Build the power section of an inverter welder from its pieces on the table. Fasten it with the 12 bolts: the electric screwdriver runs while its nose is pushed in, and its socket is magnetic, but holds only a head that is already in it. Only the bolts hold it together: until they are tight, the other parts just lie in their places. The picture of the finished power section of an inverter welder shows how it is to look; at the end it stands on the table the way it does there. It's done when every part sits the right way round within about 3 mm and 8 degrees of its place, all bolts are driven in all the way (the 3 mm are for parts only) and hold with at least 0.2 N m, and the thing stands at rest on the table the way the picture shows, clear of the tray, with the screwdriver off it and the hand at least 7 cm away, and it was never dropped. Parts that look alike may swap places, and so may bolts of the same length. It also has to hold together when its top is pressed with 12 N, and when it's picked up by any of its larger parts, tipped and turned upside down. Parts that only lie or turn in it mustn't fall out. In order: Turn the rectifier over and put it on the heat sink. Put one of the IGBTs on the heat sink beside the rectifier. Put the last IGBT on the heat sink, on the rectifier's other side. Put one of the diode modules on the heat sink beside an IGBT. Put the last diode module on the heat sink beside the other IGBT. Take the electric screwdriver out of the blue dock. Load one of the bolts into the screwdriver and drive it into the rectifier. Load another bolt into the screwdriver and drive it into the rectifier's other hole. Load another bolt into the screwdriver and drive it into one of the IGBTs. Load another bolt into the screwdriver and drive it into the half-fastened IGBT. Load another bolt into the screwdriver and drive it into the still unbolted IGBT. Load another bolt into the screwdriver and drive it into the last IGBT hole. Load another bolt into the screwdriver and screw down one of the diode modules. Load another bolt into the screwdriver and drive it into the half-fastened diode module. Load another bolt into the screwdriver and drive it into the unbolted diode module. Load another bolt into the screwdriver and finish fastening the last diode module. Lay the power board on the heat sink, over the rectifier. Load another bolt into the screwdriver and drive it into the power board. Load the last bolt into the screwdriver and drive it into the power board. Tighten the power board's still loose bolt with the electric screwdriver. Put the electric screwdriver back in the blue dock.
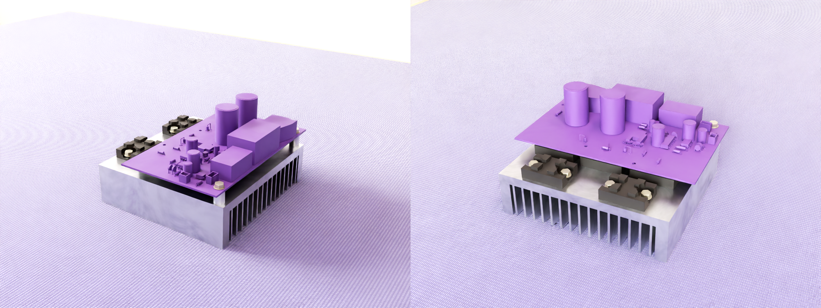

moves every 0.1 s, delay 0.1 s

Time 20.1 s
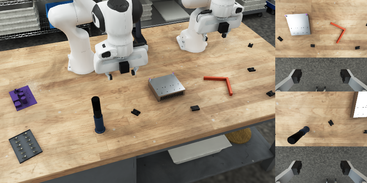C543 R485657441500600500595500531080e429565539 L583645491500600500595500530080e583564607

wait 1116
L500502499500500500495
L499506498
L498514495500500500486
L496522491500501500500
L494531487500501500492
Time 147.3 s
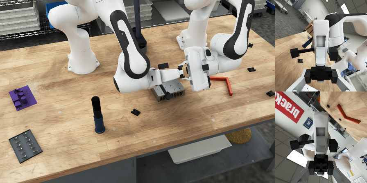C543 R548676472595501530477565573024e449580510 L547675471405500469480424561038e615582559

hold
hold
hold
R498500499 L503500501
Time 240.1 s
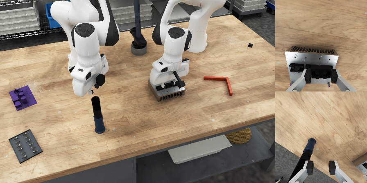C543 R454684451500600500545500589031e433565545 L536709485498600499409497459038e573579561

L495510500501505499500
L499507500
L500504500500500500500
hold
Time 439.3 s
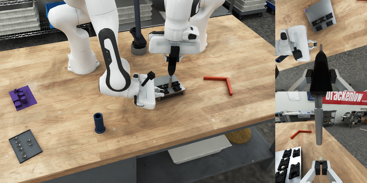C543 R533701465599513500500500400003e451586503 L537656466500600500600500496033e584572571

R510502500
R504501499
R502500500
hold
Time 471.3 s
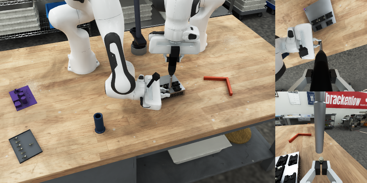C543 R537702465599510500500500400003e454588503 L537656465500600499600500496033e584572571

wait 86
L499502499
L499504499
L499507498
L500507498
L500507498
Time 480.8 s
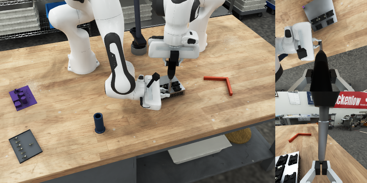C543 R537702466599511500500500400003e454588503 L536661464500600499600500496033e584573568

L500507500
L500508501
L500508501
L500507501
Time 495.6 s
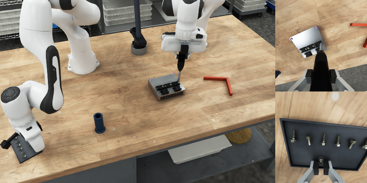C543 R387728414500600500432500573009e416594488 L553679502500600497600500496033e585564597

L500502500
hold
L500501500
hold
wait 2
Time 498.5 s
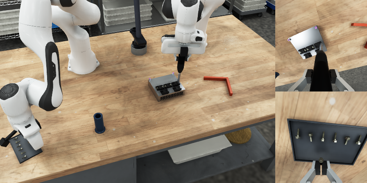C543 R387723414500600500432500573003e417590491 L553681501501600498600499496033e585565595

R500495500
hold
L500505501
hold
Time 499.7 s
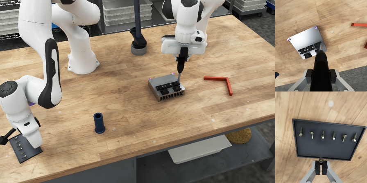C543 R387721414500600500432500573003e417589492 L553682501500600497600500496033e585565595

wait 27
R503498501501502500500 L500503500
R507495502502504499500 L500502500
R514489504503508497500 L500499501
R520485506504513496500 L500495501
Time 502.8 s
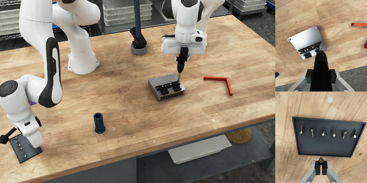C543 R390719415502600502437499577003e418588493 L553681501500600497600500496033e585565596

R528479509506518494500 L499490500
R534476512508521493500 L499485499
R538472513509523493500 L496479495
R540473514511525493500 L495478490
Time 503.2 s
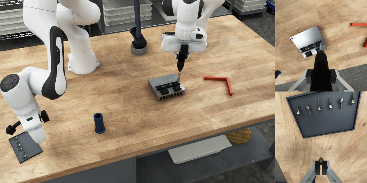C543 R403709419512599510462496592003e421581500 L553676501500600497600500496033e585564599

R541474514512525493500 L493477483
R543476514513525494500 L490477477
R545477514514525495500 L487478471
R545479515516526495500 L484479466
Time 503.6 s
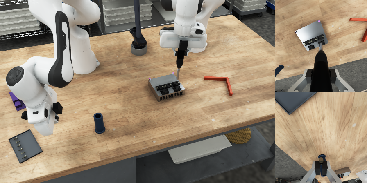C543 R419700424524595518493483598003e423577506 L549668494500600497600500496033e585564597

R546480516517526495500 L483478462499500500500
R547480517518526496500 L482478461
R548482517519525497500 L483478463
R547485516521525497500 L484481466
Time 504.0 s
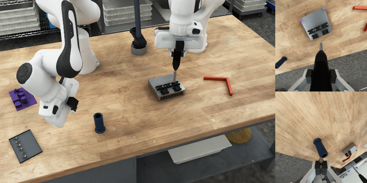C543 R438691431538588529529459587003e425574511 L542659478501600497600499496033e585567585

R548487515522524498500 L486487471
R548488514522524499500 L489494478
R549491515523523500500 L493500486
R548493516524522500500 L496503492
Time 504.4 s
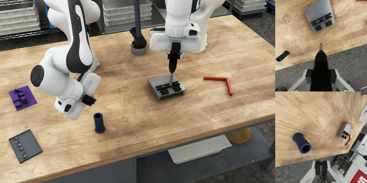C543 R460686439553575540557434550003e428573513 L537655466500600497600499496033e584571573

R547496516525521500500 L499505496
R547498516526520501500e513505494 L500504499
R547501517526519502500
R547504517527517503500
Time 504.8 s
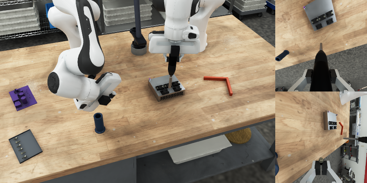C543 R477685445563562547566426510003e432574512 L537656465500600496600500496033e584571572

R547507516528516503500 L500499500
R547508515528515503500
R546510515528515504500
R546513515529513505500
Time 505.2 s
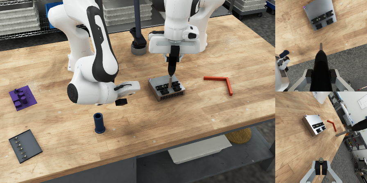C543 R499688452572544554567438460003e439580506 L537656466500600496600500496033e584571572

R545515515530511505500
R544516515530510505500
R544518515530509505500
R544521516529508505500
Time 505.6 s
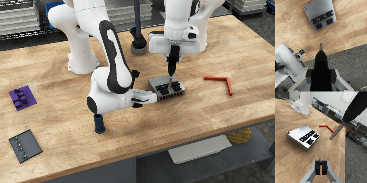C543 R518694459577526558564469430003e447588498 L537656465500600496600500496033e584571572

R540520515525507504500
R536516514520505503500
R528512511515503503500
R521509508510502502500e512512497
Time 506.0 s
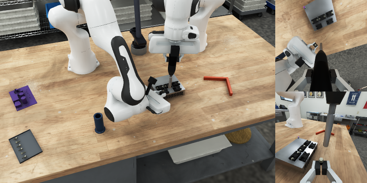C543 R533701465580512559560496420003e453597493 L537656465500600496600500496033e584571572

R513506505505502501500
R508503504
hold
R501500501
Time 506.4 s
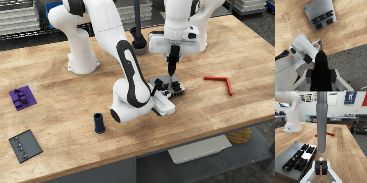C543 R537702466581510558558500419003e455599493 L537656465500600496600500496033e584571572

hold
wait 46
L500501500
L500503500
L499506500
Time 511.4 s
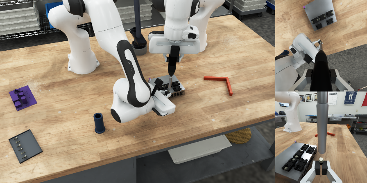C543 R537702466581510558558500419003e455599493 L537657465500600496600500496033e584571572

L498507500
L498508500
L499506500
L500505500
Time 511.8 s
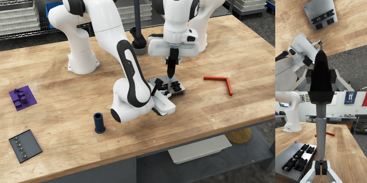C543 R537702466581510558558500419003e455599493 L536660465500600496600500496033e584572571

L500504500
L501505500
L501506500
R501498500 L501507500
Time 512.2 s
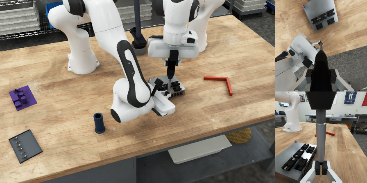C543 R537703466581510558558501419003e455599493 L536662465500600496600500496033e584572570

L500507500
L500507501
hold
hold
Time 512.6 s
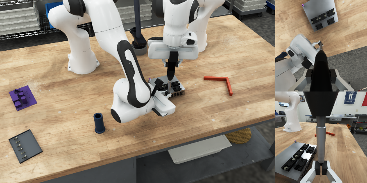C543 R537703466581510558558500419003e455599493 L536663465500600496600500496033e584573570

hold
R500498500500500499507
L500502501
L500501501
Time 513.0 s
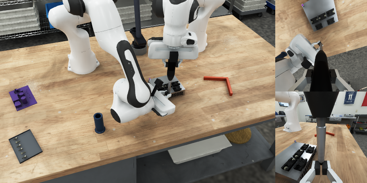C543 R537702466581510558558500419004e455599493 L536663466501600496600499497032e584572570

L499500501
R501498500500500500500 L500500500
hold
hold
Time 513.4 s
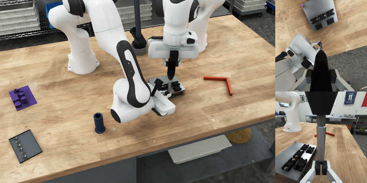C543 R537702466581510558558500419003e455599493 L536662466501600496600499496033e584572570

R500500501500500500507
hold
R500499500
hold
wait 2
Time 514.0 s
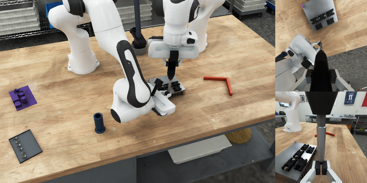C543 R537702466581510558558500419002e455599493 L536662466501600496600499496033e584572570

hold
hold
hold
hold
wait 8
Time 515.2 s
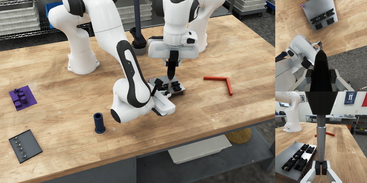C543 R537702466581510558558500419002e455599493 L536662466501600496600499496033e584572570

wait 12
R501500500500500500515
R501500500500500500513
hold
R500499501
hold
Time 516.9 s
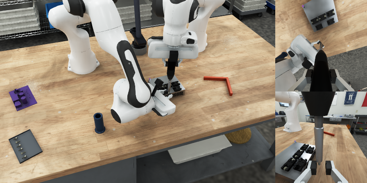C543 R537702466581510558558500419017e455599493 L536663466500600496600500496033e584572570

R498500499 L499498500
R496500498 L500497500
R492499495 L500494500
R489498493499500501500 L500492500
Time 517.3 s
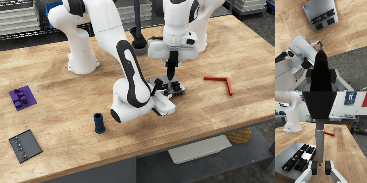C543 R536702466581510558558500419015e455599493 L536663466500600496600500496033e584572570

R482496489496500501500 L501491503
R477494488493499502500 L503492508
R470492485489498503500 L505496515
R468489486485497504497 L508500522
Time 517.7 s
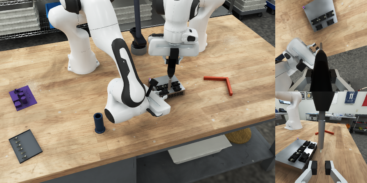C543 R528700461580516558559495419015e451595494 L537660468500600496600500496033e584570574

R463489484482496504500 L510504529
R460488483479495505500 L511507534
R456489482477494505497 L511510538
R455488483475492505500 L511512540
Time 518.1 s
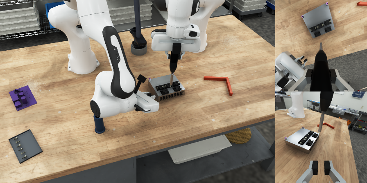C543 R514696455576533556563480425012e446588499 L540662478500600496600500496033e585567583

R453490483475490505500 L511512537
R452491482475488504500 L510512532
R450494481475486504500 L508513523
R450496480474485503500 L505515517
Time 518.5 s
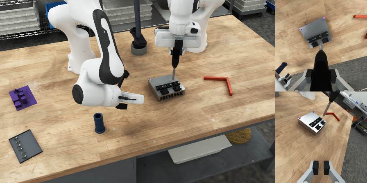C543 R492691447566558548575458449010e438578508 L545668495500600496600500496033e584564597

R450497479475483503503 L503515510
R450498480476481503500 L502513505
R450499480476479503500 L501511502
R451501480477478502497 L500508501
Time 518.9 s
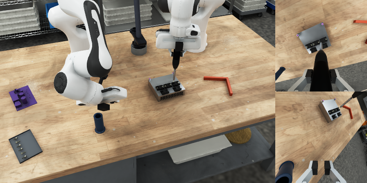C543 R474690440554574540584449481013e434575511 L546673499500600496600500496033e584565597

R451504479478476502500 L499505500
R451506479479475503500 L500502500
R452508480480474503500 L500501500
R452509481481473502500
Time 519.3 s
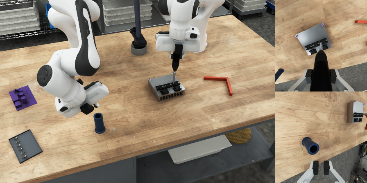C543 R454691431540586530583451527010e431575511 L546676499500600496600500496033e584565595

R454509482483472502500
R457509482484471503500e498504493
R457511483485470503503
R457513484486470503500
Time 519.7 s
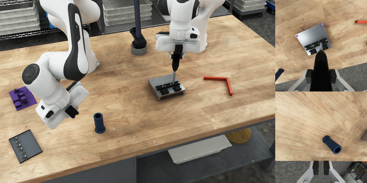C543 R432695422526594520560468573010e428576508 L546676499500600496600500496033e584565595

R456513483487470503500
R458513483488469503497
R459515483490468503500
R460517483491467503500
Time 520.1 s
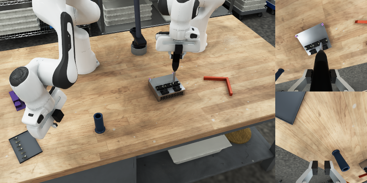C543 R414700415516598512521485597013e425580502 L546676499500600496600500496033e584565595

R460519483491467504500
R458520484492467504500
R460521485493467504500
R462521486494468503500
